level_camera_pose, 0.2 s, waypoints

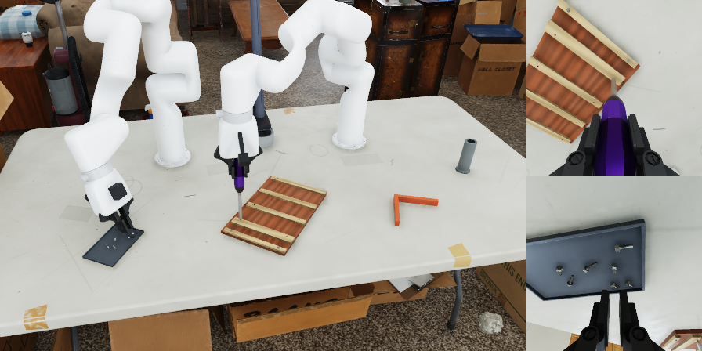R -384 807 956, 30 94 -18, 52 -1 85, 10. L -65 663 1010, -1 100 -1, -98 -1 -19, 27. Camera 861, 0 56 83, 100 0 0
R404702489530594482552499585010 L484666503499600499402499481027

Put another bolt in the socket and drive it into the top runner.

L484667503499600499402499481002
